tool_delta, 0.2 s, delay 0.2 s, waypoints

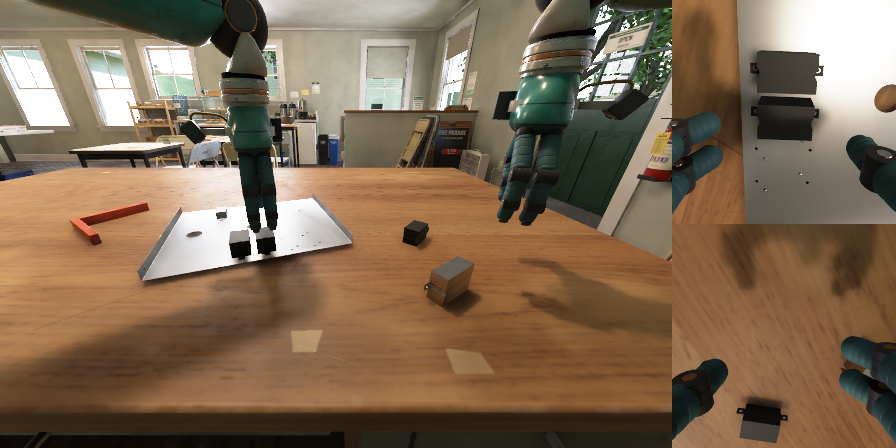R 239 105 313, 0 100 0, -43 0 -90, 71, tips 0 -45 145, 12 44 147, -12 43 147. L -118 134 357, 0 100 0, -33 0 95, 79, tips 0 49 145, 12 -47 146, -12 -47 146. Base. Head 0 24. Camera 209, 0 41 91, 100 0 0

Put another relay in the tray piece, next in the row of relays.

R447481510500500434501t500500500i500500500m500500500 L500501500500500500501t500500500i500500500m500500500 B500500500 E500500
